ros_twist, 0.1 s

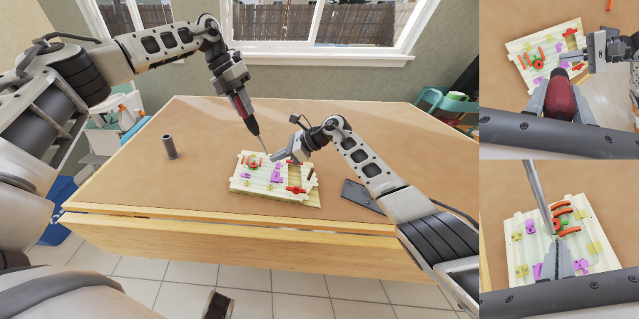R 562 56 82, 0 71 -71, 100 0 0, 2. L 557 166 244, 1 -50 -87, -42 -79 45, 34. Base. Head 20 42. Camera 119 28 458, 70 25 -67, 34 -94 0

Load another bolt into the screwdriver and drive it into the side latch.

right_twist: {linear: {x: 0.000, y: 0.000, z: 0.000}, angular: {x: 0.00, y: 0.00, z: 0.00}}
right_gripper: {position: 0.000}
left_twist: {linear: {x: 0.010, y: -0.028, z: -0.010}, angular: {x: 0.00, y: 0.00, z: 0.00}}
left_gripper: {position: 0.000}
cmd_vel: {linear: {x: 0.000, y: 0.000}, angular: {z: 0.00}}
head: {pan: 0.00, tilt: 0.00}
